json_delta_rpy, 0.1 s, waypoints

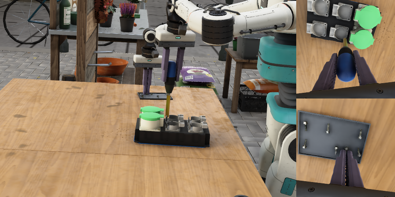R 581 -366 776, 1 -3 -100, 95 30 0, 3. L 446 109 964, 6 -11 -99, 91 42 1, 36. Base. Camera 337 1789 1363, 10 -96 -27, -99 -12 6

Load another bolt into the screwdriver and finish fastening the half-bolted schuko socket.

{"right": {"position": {"x": 0.6, "y": 0.6, "z": 0.0}, "grip": 0.00}, "left": {"position": {"x": -0.3, "y": 0.2, "z": -7.4}, "rotation": {"roll": -0.3, "pitch": 0.5, "yaw": 0.4}, "grip": 0.21}, "base": {"forward": -0.4, "left": 0.0, "turn_left": 0.0}}
